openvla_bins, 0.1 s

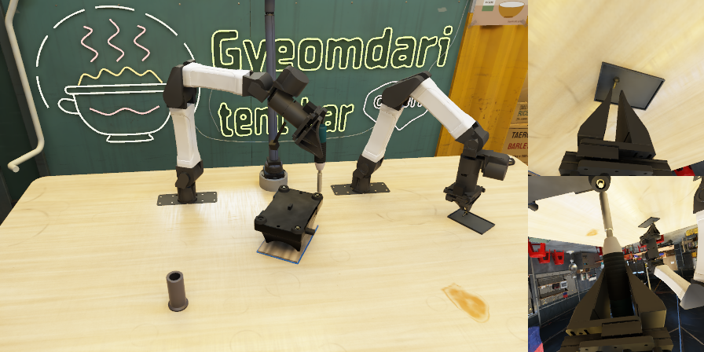R 156 -65 1149, 78 62 0, 36 -45 82, 31. L 632 99 1302, 4 89 46, 67 32 -67, 14. Camera 761, 1 -87 -49

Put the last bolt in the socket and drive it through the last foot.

128 128 128 128 128 128 71 128 131 131 130 129 131 47
